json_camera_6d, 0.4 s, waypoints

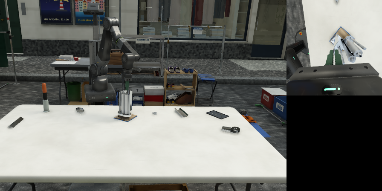R -122 -52 1936, -5 95 31, 21 32 -92, 5. Base. Camera 1518, 2 -95 -31
{"arm": {"position": [-0.122, -0.052, 1.936], "rotation": [0.976, -0.019, 0.217, 0.211, 0.316, -0.925], "gripper": 0.005}, "base": [0.000, 0.000, 0.000]}

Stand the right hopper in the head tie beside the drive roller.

{"arm": {"position": [-0.095, -0.075, 1.940], "rotation": [0.922, 0.021, 0.386, 0.374, 0.203, -0.905], "gripper": 0.045}, "base": [0.000, 0.000, 0.000]}
